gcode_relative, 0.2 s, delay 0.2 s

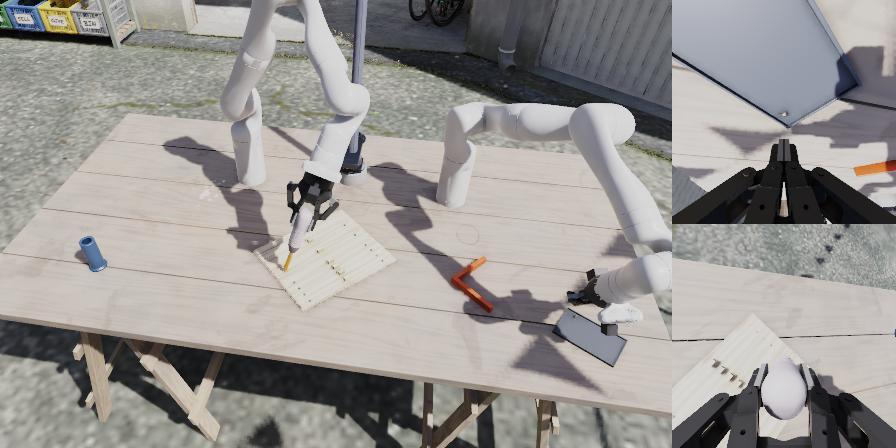R 456 -59 206, 37 -29 -88, -5 -95 30, 35. L 473 633 56, -46 -10 -88, 22 -98 0, 0. Camera 1323 159 1017, -72 -12 -68, -16 99 0

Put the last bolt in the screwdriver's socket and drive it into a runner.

T1 G91 G1 X1.0 Y-17.5 Z3.2 A5.2 B0.3 C0.0 S25.4
T2 G91 G1 X-0.1 Y0.1 Z0.0
